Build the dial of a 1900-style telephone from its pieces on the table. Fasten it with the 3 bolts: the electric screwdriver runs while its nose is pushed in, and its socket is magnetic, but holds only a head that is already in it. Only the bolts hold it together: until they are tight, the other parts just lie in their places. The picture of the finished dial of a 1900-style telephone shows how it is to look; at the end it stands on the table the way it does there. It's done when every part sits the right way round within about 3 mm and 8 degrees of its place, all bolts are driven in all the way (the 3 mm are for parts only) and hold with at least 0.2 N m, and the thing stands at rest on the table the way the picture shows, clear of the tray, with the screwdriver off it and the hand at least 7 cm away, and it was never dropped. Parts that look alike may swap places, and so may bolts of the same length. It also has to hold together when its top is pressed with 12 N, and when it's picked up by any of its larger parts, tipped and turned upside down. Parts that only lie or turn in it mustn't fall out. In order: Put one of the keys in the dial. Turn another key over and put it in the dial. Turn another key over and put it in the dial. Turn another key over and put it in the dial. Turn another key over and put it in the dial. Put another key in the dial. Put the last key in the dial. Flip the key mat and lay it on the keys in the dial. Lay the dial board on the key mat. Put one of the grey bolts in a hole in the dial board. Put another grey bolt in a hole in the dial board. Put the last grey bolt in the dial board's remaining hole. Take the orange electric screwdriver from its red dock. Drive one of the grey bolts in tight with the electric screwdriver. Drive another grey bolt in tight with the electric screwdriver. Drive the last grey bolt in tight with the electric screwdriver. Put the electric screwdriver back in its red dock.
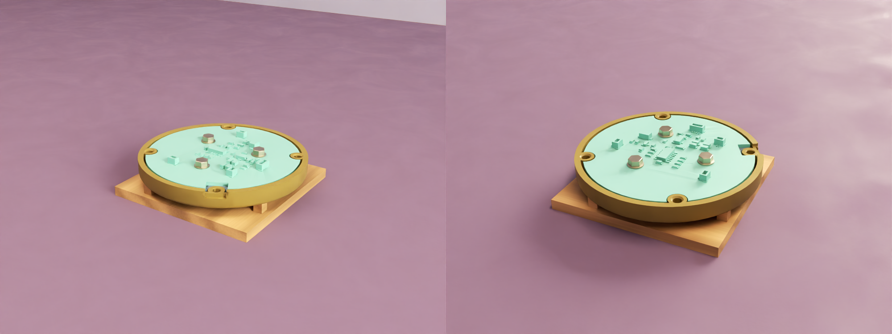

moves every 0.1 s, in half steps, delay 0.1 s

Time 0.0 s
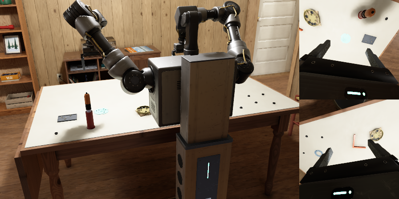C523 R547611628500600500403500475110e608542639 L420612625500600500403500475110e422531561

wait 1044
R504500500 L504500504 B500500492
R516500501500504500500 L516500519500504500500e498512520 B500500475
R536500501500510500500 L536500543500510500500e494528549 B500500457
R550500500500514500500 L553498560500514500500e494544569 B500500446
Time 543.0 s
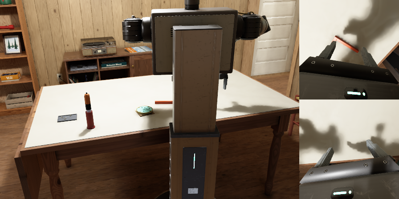C523 R603661656500600499593500536103e656562650 L543666658500600499534499406078e491566661

hold
hold
hold
hold
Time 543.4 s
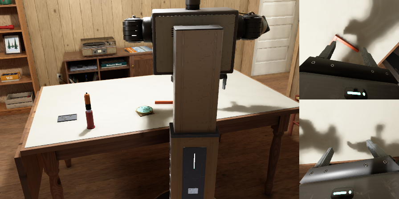C523 R602661656500600500593500536103e655562651 L542666658500600499535500406078e490566661

hold
hold
hold
hold
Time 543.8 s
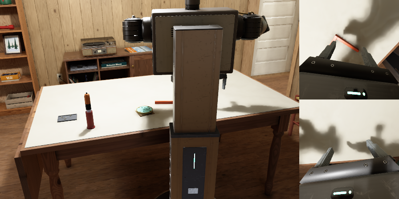C523 R602661656500600500593500536103e655562651 L542666658500600499535499406078e490566661

hold
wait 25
L494500499500500500494
L480500498500498500500
L457502496500494500500
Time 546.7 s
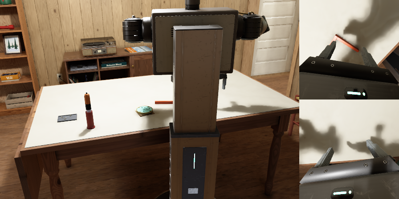C523 R602661656500600500593500536103e655562651 L542666658500600499535499406078e490566661

L435504491500492500494
L415504487500490500500
L398504484500488500494
L388504485500486500500
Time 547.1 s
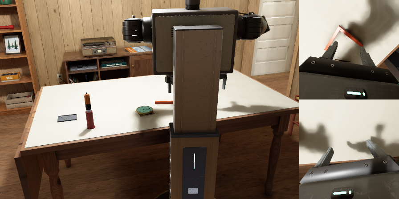C523 R602661657500600500593500536103e655562651 L531667656500600500539500408068e479566661

L384504486500486500494
L386504483500488500500
L386504483500488500494e393490469
L386504483500486500500
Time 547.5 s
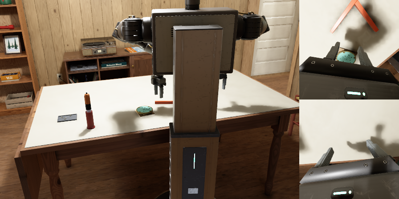C523 R602661657500600500593500536103e655562651 L508668654500600500548500412056e456566658

L386504483500486500494
L386504483498486502500
L388506483498486500494
L388506483500486500500
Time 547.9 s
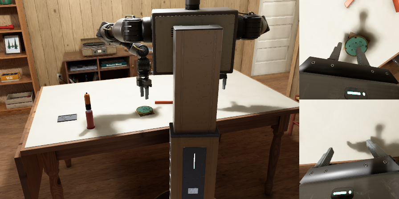C523 R602661657500600500593500536103e655562651 L485669650500600500556500417044e435564649

L386506483500486500494e408488429
L388504485500488500500
L388504485500488500494e416500413
L386504485500486500500
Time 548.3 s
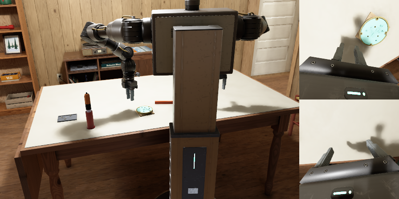C523 R602661656500600500593500536103e655562651 L463670647500600499563499422032e416562635

L384504486500486502494
L384504486500486502500
L386504485500486500494
L386504485500486500500
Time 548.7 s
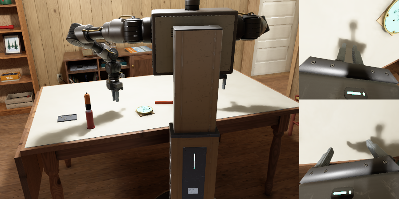C523 R602661656500600500593500536103e655562651 L440670645500600499570500429020e402561618

L386504485500486500500
L386506483502486500500
L388506479502486500500
L389506473500488502500
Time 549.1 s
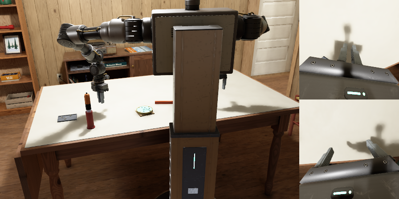C523 R602661656500600500593500536103e655562651 L418671642501600500577499436014e394560603

L393504467500488502500
L396504457500486502500
L399504448500486500500
L403504442500486500500
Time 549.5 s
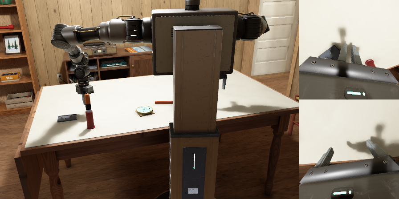C523 R602661657500600500593500536103e655562651 L396673635500600500582500443014e391559592

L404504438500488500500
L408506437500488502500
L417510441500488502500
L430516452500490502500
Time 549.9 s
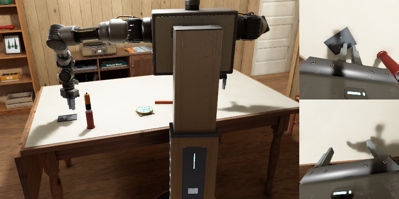C523 R602661656500600500593500536103e655562651 L377674623500600500587499450014e389558583

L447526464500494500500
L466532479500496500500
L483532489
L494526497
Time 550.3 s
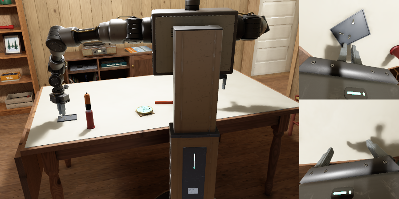C523 R602661656500600500593500536103e655562651 L365678616500600500589499455014e389560583

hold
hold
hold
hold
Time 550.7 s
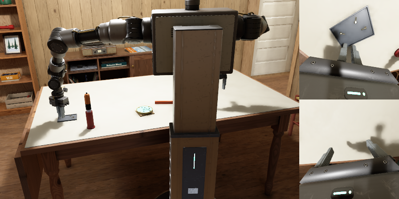C523 R602661657500600500593500536103e655562651 L364682615500600500589500455014e389562585

hold
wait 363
L502494500500498500500
L502482500500494500500
L502474504500484500500
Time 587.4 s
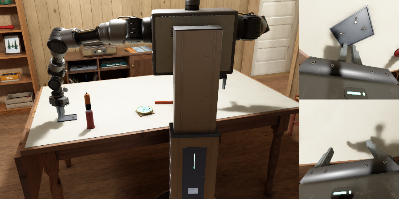C523 R602661657500600500593500536103e655562651 L365681615500600500590500456014e389562585

L503474508500468500500
L505482514502450500500
L507490513500436500500
L507494515500430500500
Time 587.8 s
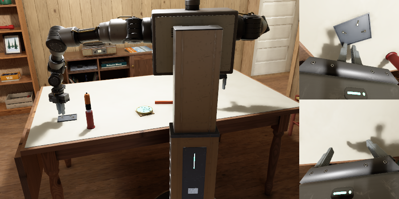C523 R602661656500600500593500536103e655562651 L365677617500600500597500475014e389560582

L507496515500428500500
L507498515500426500500
L507500515500428500500
L507500515500428500500
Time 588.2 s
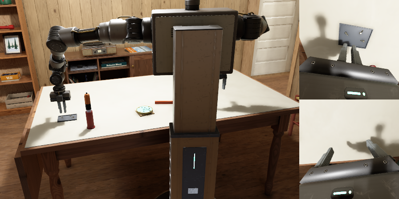C523 R602661656500600500593500536103e655562651 L366676619500600500597500524014e389560583

L507500515500428500500
L507500515500426500500
L507500515500426500500
L507500515500428500500
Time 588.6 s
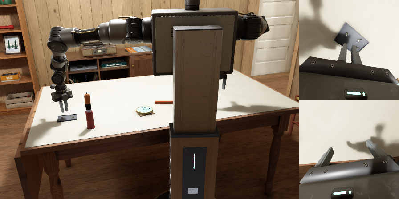C523 R602661656500600500593500536103e655562651 L368676623500600500574500568014e389561585

L509500515500428500500
L509500515500428500500
L507500515500428500500
L507498517500428500500
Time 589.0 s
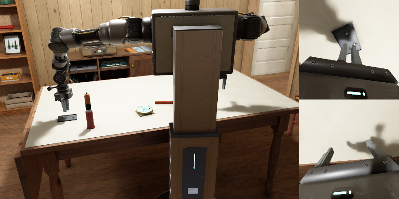C523 R602661657500600500593500536103e655562651 L369676626500600500532500595014e390562586

L507500515500428500500
L509500515498426500500e503502516
L507500515500426500500
L507498517500426500500
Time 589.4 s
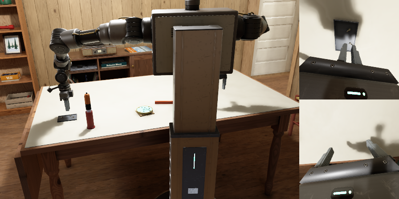C523 R602661656500600500593500536103e655562651 L371676628500600500483500598014e390563588

L507498513500428500500
L507500515500428500500
L507502513500428500500
L507504515500432500500
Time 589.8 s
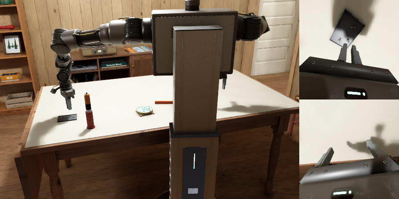C523 R602661657500600500593500536103e655562651 L372676632500600500437500578014e391564590

L507506513500436500500
L507510511500446500500
L505514510500454500500
L504520506500468500500
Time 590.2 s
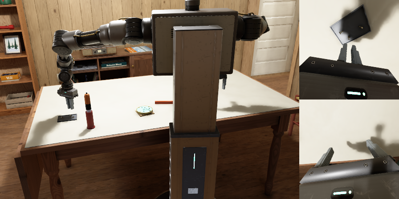C523 R602661657500600500593500536103e655562651 L374677635500600500410500543014e392566592

L502524504500482500500
L500522500
hold
hold
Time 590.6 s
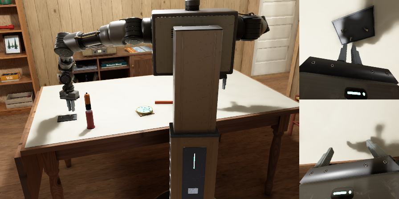C523 R602661656500600500593500536103e655562651 L374682636500600500404500529014e393570594

hold
hold
hold
hold
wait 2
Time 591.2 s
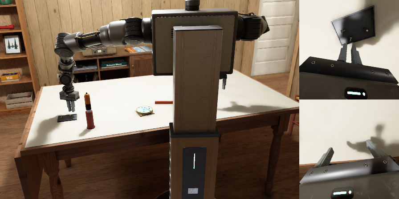C523 R602661656500600500593500536103e655562651 L374682635500600500404500529014e393570594

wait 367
L497502492
L495504482
L492508473500502500500
L491508469
L494514470
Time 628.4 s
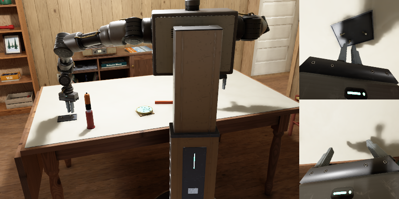C523 R602661657500600500593500536103e655562651 L373683633500600500404500530014e392569593

L494518478
L495520486
L498516496
L500510498
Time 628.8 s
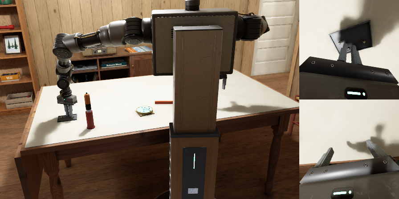C523 R602661656500600500593500536103e655562651 L372686628500600500405500530014e392571591

L502504500
hold
hold
hold
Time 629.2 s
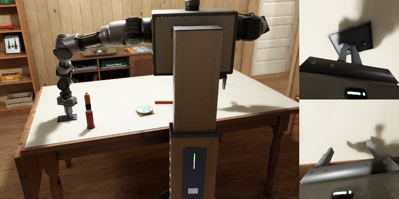C523 R602661656500600500593500536103e655562651 L372688628500600500405500530014e392571591

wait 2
L500500502
L500500502500500500494
hold
L500500500500500500495
L500500500500500500497
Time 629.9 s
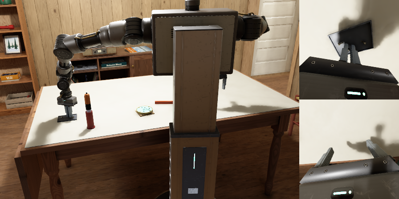C523 R602661656500600500593500536103e655562651 L372688628500600500405500530009e393572591

hold
L500500500500500500497
L500500500500500500497
L500500500500500500497
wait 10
L500496500
L500482500
L502466502
L514448503498496496500
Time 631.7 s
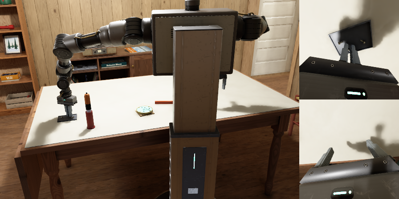C523 R602661657500600500593500536103e655562651 L372686628500600500405500530008e392571591

L533442509495488490500
L566452519490476481500
L593472528486468473500e509498533
L609488535481462469500
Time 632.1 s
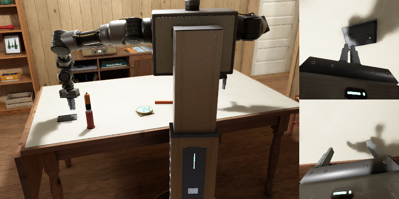C523 R602661656500600500593500536103e655562651 L381676631509600496402509519008e391566589

L611498533479460470500
L615504527475460470500
L614502523473462470500
L614500519471464470500
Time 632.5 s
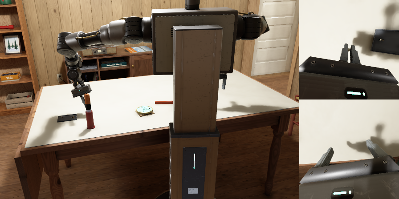C523 R602661657500600500593500536103e655562651 L403675637531594487405530490008e394569598

L616500514470464472500
L615502510468464475500
L615502508466466475500
L615500506464468475500e531538538
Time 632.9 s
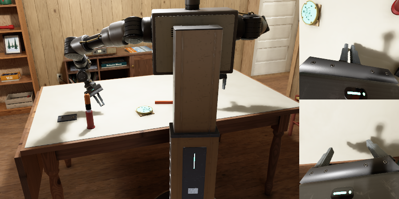C523 R602661657500600500593500536103e655562651 L426675639552583479418540459008e400577606

L617498504462470475500
L615498504462472477500
L617498506460472477500
L617498506458474477500
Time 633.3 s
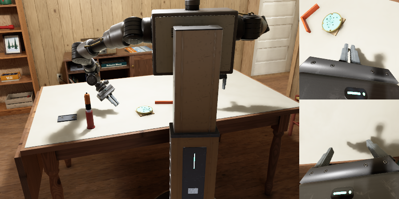C523 R602661657500600500593500536103e655562651 L449675641569566471436538433008e406585613

L615498506456476478500e553544538
L613496507454478480500
L611494507456482480500
L601496506458484481500
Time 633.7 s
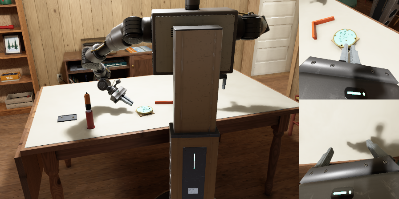C523 R602661657500600500593500536103e655562651 L472675642582546466453522415008e417594620

L589498505463488485500
L573502504469492489500
L556506501475494490500
L536512501483496493500
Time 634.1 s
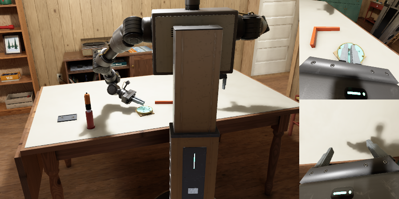C523 R602661656500600500593500536103e655562651 L489675643589529464461504408008e430603627

L518516500492498497500
L506512501
hold
L500500500
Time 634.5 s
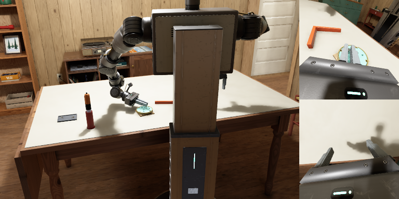C523 R602661657500600500593500536103e655562651 L492677643590524463462500407008e438606631

hold
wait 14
L502504500500498500500
L502510498502498502500
L502512498
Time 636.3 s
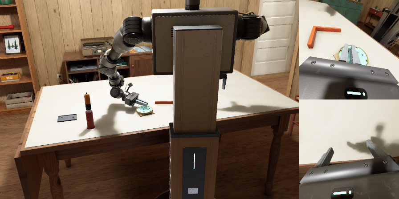C523 R602661657500600500593500536103e655562651 L492677643590524464462500407008e438606630

L500508500
hold
L500502500
hold
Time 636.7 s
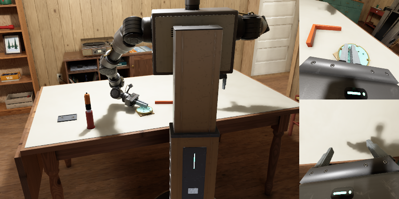C523 R602661656500600500593500536103e655562651 L493679643590525464463500407008e438607630

hold
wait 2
L502502500
L502504500
L502504500
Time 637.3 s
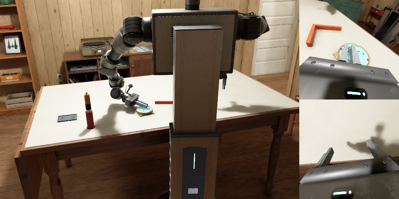C523 R602661656500600500593500536103e655562651 L493679643590525464463501407008e439607630

L500504500
L500504500
L500504500
hold
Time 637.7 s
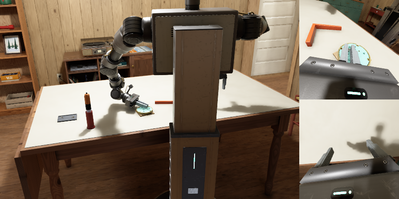C523 R602661656500600500593500536103e655562651 L493680643590525464463501407008e440607631

hold
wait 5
L498504500
hold
hold
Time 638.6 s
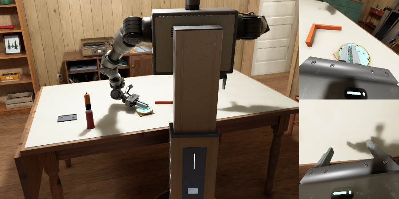C523 R602661656500600500593500536103e655562651 L493680643590525464463501407008e440607631

L500504498
L500504500
hold
hold
hold
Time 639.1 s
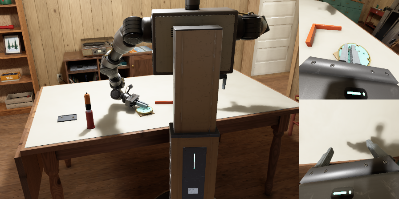C523 R602661656500600500593500536103e655562651 L493680643590525464463501407008e440607631

L498504500
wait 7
L496504500
hold
L496502498
hold
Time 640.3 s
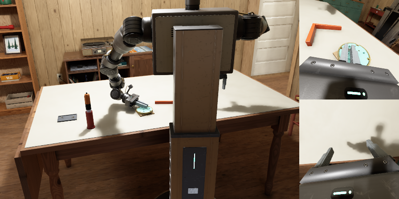C523 R602661656500600500593500536103e655562651 L492680643590525464463501407008e440607631

L500502498
L502502498
hold
L502502500
